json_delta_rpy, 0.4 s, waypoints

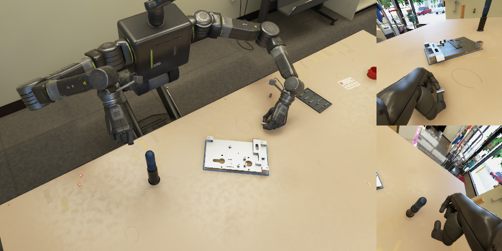R 436 -338 239, 0 0 -100, 99 -17 0, 12, tips 18 28 106, 18 66 107, 6 44 74, -10 40 66, -22 39 59. L 518 268 -4, -31 -37 -87, -77 64 0, 2, tips 18 -34 106, 19 -57 107, 7 -44 69, -10 -41 61, -21 -40 55. Base. Camera 1074 -503 1057, -54 35 -77, 54 84 0

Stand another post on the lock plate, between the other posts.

{"right": {"position": {"x": 0.5, "y": 0.2, "z": -0.1}, "rotation": {"roll": -0.1, "pitch": 0.0, "yaw": 0.0}, "thumb": {"thumb_x": -0.2, "thumb_y": -0.5, "thumb_z": 0.6}, "index": {"index_x": -0.2, "index_y": 0.0, "index_z": -0.2}, "middle": {"middle_x": 0.0, "middle_y": 0.1, "middle_z": 0.2}, "ring": {"ring_x": 0.0, "ring_y": -0.1, "ring_z": 0.0}, "little": {"little_x": 0.1, "little_y": 0.0, "little_z": 0.0}}, "left": {"position": {"x": 1.6, "y": -0.3, "z": 32.8}, "rotation": {"roll": 1.9, "pitch": -1.6, "yaw": -0.6}, "grip": 0.01, "thumb": {"thumb_x": 0.0, "thumb_y": -2.0, "thumb_z": -0.9}, "index": {"index_x": 0.9, "index_y": 2.8, "index_z": -0.6}, "middle": {"middle_x": 0.0, "middle_y": 0.0, "middle_z": -0.1}, "ring": {"ring_x": -0.1, "ring_y": -0.1, "ring_z": -0.3}, "little": {"little_x": 0.3, "little_y": 0.0, "little_z": 0.0}}, "base": {"forward": -0.1, "left": 0.1, "turn_left": 0.0}}
